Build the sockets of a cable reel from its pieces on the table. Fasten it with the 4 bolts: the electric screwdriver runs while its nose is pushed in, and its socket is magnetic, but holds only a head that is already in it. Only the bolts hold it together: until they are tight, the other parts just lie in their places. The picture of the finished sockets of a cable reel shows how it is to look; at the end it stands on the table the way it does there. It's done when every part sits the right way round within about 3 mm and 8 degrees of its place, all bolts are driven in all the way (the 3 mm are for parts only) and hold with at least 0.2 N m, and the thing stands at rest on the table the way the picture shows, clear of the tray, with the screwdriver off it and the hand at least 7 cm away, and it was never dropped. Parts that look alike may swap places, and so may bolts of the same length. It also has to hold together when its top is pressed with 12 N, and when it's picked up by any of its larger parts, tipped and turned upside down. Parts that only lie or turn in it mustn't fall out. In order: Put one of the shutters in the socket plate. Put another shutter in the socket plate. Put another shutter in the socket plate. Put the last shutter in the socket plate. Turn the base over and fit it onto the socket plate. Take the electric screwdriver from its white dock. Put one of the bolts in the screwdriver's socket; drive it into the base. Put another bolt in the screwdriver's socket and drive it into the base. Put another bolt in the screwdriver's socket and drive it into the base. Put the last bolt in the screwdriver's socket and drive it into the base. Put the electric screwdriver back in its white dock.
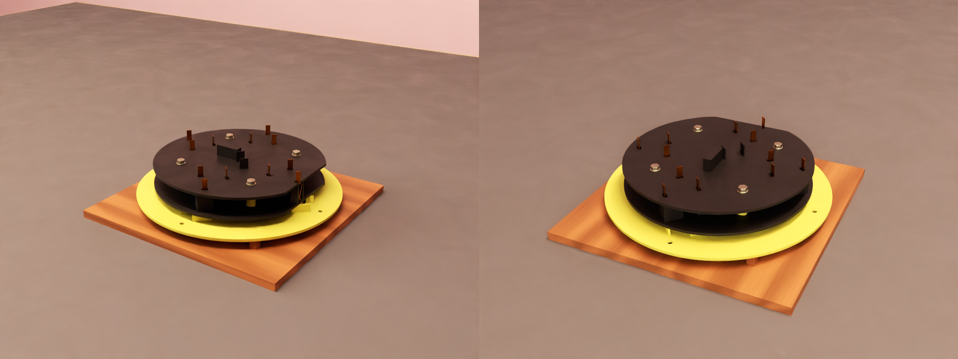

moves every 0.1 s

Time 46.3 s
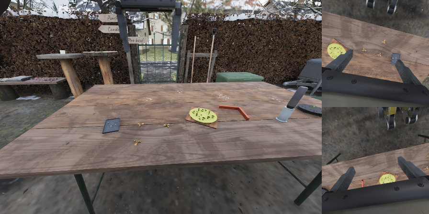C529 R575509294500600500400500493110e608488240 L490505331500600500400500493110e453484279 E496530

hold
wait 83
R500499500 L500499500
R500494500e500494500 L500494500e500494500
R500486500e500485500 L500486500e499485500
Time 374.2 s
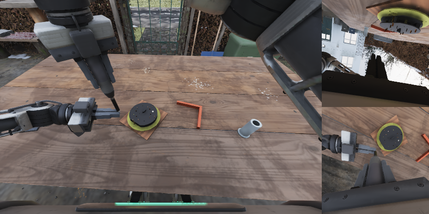C550 R459546308500600500580500559031e530504301 L460579308597519518481501598002e368536246 E500550

L501492500
L501494500501500498500
L501495500501500495500
L501496500501500492500
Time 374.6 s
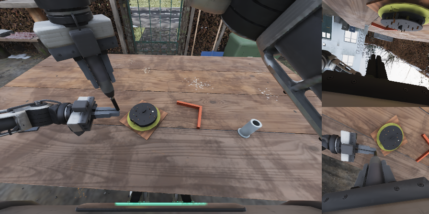C550 R460546308500600500580500559031e530504301 L460577308597515518482501598002e368536246 E500550

L502497500502500490500
L502497501503500489500
L502497501502500490500
L502498500501499493500
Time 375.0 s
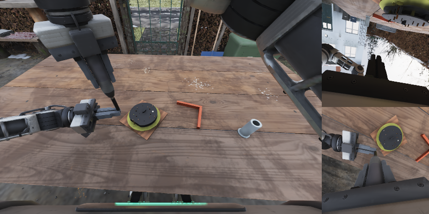C550 R460546308501600500580499559031e530504301 L461576309598501518482500598003e369539249 E500550

L501504500
L501509499
L500507500
hold
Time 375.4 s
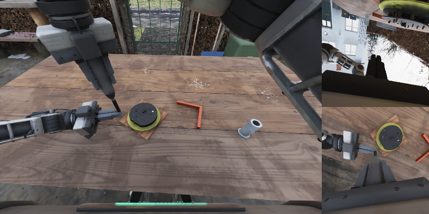C550 R460547308501600500580499559031e530504301 L461578309598499519481500598002e370540250 E500550

hold
hold
hold
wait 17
L500501500500500501515
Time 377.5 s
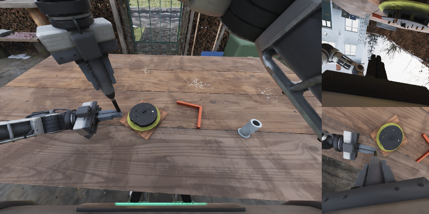C550 R460547308501600500580499559031e530504301 L461579309598499519481500598002e370540250 E500550

L500501500500500501511
hold
hold
R501499502501500500500 L500501499
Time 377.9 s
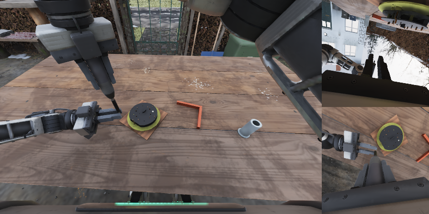C550 R459547308500600500580500559031e530504301 L461579309598500519481500598013e370540250 E500550

R503498504502500500500 L500504499
R506507509505500500500 L495505499
R509525514509500499500 L486503498
R509537518510500499500 L483503503500502504500
